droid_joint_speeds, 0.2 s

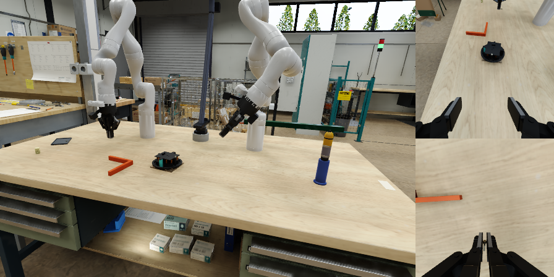R joints -4 21 -1 127 1 32 -8, 376 -349 103, 0 0 -100, -19 -98 0, 6. L joints 13 31 38 107 -55 77 -39, 471 236 200, 0 -61 -79, -100 0 0, 76. Camera 1278 377 410, -93 -24 -29, -26 96 3

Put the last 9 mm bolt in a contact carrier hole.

[0.07, 0.00, -0.23, -0.01, 0.12, -0.04, 0.35, 1.00, 0.00, 0.00, 0.00, 0.00, 0.00, 0.00, 0.00, 0.11]
